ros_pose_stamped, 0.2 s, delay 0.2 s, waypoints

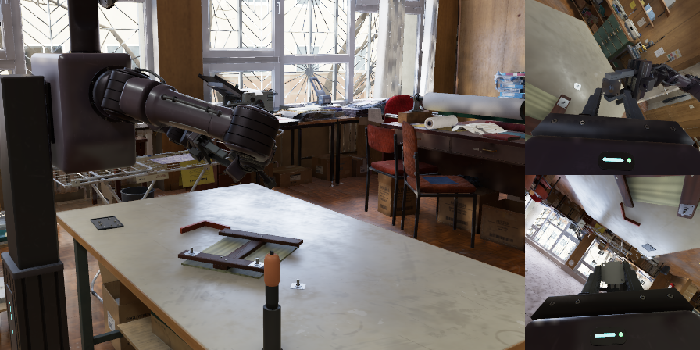R 466 -9 323, 27 91 -32, -77 0 -64, 39. L 453 29 339, 27 -91 -32, -59 -42 69, 40. Base. Camera -374 -1424 651, 54 82 -21, 84 -55 0
right_pose: {position: {x: 0.4658, y: -0.0090, z: 0.3230}, orientation: {x: -0.689, y: 0.428, z: 0.156, w: 0.563}}
right_gripper: {position: 0.0391}
left_pose: {position: {x: 0.4529, y: 0.0295, z: 0.3390}, orientation: {x: 0.790, y: -0.187, z: 0.291, w: 0.506}}
left_gripper: {position: 0.0396}
base: {forward: 0.0000, left: 0.0000, turn_left: 0.000}

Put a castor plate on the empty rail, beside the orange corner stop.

right_pose: {position: {x: 0.4679, y: -0.0067, z: 0.3222}, orientation: {x: -0.692, y: 0.428, z: 0.154, w: 0.561}}
right_gripper: {position: 0.0294}
left_pose: {position: {x: 0.4546, y: 0.0322, z: 0.3386}, orientation: {x: 0.790, y: -0.186, z: 0.291, w: 0.508}}
base: {forward: 0.0005, left: 0.0009, turn_left: 0.000}
